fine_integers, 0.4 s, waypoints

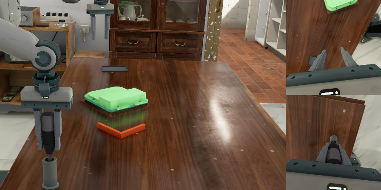R 369 -691 132, 0 1 -100, -100 3 0, 35. L 462 316 235, 0 -1 -100, -88 -47 1, 60. Base. Camera 555 -1733 654, 6 94 -33, 100 -5 4
36863,-69106,13175,-21788,22465,135,3500,46197,31623,23481,26909,-16066,39,5991,0,0,0

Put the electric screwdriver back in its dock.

36679,-68968,10480,-21791,22471,154,5000,46201,31659,23474,26904,-16057,64,5991,4,-4,-2
